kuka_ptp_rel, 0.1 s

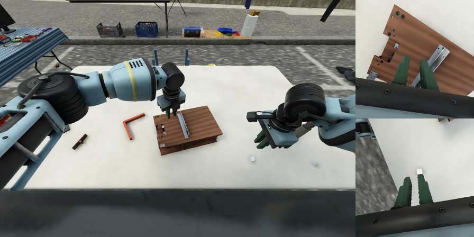R joints 84 67 -68 128 -100 95 148, 378 -300 182, 0 -1 -100, 100 1 0, 14. L joints 106 10 -97 72 85 -83 -85, 548 30 144, 3 5 -100, 53 -85 -3, 22. Torso joints 455. Base. Camera 160 0 604, 62 0 -78, 0 -100 0

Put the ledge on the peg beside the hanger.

R: PTP_REL {A1 0.00, A2 -0.09, A3 -0.03, A4 0.01, A5 -0.03, A6 0.05, A7 0.09}
L: PTP_REL {A1 -0.15, A2 2.14, A3 -0.50, A4 2.63, A5 -1.31, A6 -0.37, A7 7.57}
